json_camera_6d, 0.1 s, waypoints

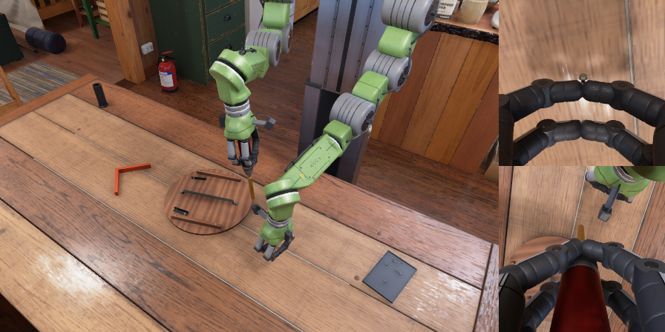R -7 -16 943, 13 77 62, -33 63 -70, 0, tips 20 -5 145, 18 6 145, -18 8 145, -18 -11 146. L 70 248 1045, -3 71 70, 73 -47 51, 0, tips 19 6 130, 18 -6 130, -18 -6 129, -18 5 130. Base. Camera 1710, 0 -74 -68
{"right": {"position": [-0.007, -0.016, 0.943], "rotation": [0.933, 0.116, -0.341, -0.335, 0.628, -0.702], "gripper": 0.000, "thumb": [0.020, -0.005, 0.145], "index": [0.018, 0.006, 0.145], "middle": [-0.018, 0.008, 0.145], "ring": [-0.018, -0.011, 0.146]}, "left": {"position": [0.070, 0.248, 1.045], "rotation": [-0.687, -0.526, 0.500, 0.725, -0.466, 0.507], "gripper": 0.000, "thumb": [0.019, 0.006, 0.130], "index": [0.018, -0.006, 0.130], "middle": [-0.018, -0.006, 0.129], "ring": [-0.018, 0.005, 0.130]}, "base": [0.000, 0.000, 0.000]}

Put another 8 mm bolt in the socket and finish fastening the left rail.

{"right": {"position": [0.017, 0.002, 0.937], "rotation": [0.928, 0.123, -0.352, -0.348, 0.625, -0.698], "gripper": 0.000, "thumb": [0.018, 0.003, 0.141], "index": [0.018, -0.007, 0.139], "middle": [-0.018, -0.005, 0.139], "ring": [-0.018, 0.003, 0.139]}, "left": {"position": [0.082, 0.234, 1.040], "rotation": [-0.747, -0.649, 0.145, 0.583, -0.534, 0.612], "gripper": 0.000, "thumb": [0.019, 0.003, 0.129], "index": [0.018, 0.002, 0.123], "middle": [-0.018, -0.001, 0.126], "ring": [-0.018, 0.000, 0.126]}, "base": [0.000, 0.000, 0.000]}
